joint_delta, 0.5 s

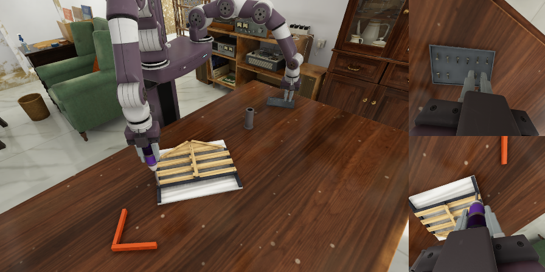R joints 54 33 30 86 1 30 -1, 308 -524 935, 1 0 -100, -81 -59 -1, 35. L joints 8 71 14 61 -18 34 104, 546 293 802, -1 17 -99, 99 12 1, 14. Torso joints 776. Base. Camera 753 -846 1423, -44 64 -63, 84 53 -5

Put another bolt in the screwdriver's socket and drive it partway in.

R500501502500500497500465
